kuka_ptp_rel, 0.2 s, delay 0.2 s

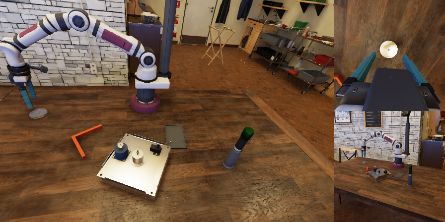R joints 84 56 64 -17 66 -27, 60 -542 843, 2 -8 -100, -97 -26 0, 80. Camera 755 -66 1329, -75 20 -62, 17 98 11

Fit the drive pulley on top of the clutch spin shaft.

PTP_REL {A1 -0.15, A2 2.58, A3 -2.97, A4 -1.16, A5 2.38, A6 -0.39}
